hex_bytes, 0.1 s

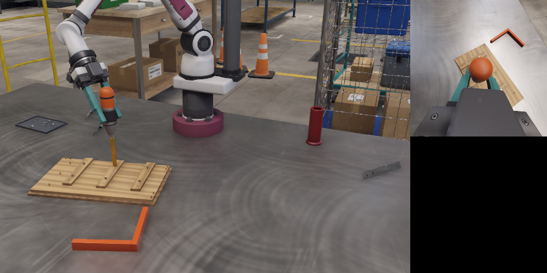R -245 393 1000, 43 79 -43, -71 0 -70, 34. Camera 1318, 0 41 91, 100 1 0

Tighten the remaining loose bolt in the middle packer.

800800800800800800FFF
